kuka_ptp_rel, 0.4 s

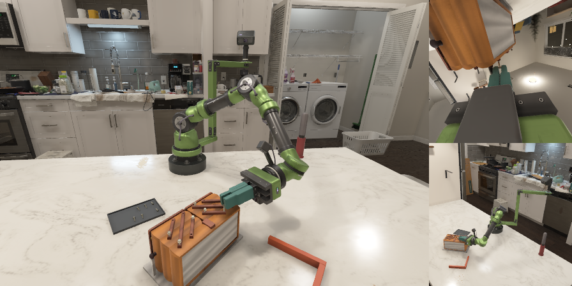R joints -16 58 -35 86 -78 90 -73, 404 -263 138, -37 -92 -15, 92 -38 5, 6. Camera 634 -599 417, -59 74 -33, 78 62 0

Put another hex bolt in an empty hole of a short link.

PTP_REL {A1 -0.08, A2 0.00, A3 0.06, A4 0.28, A5 0.02, A6 -0.09, A7 0.30}
GRIP(0.0)
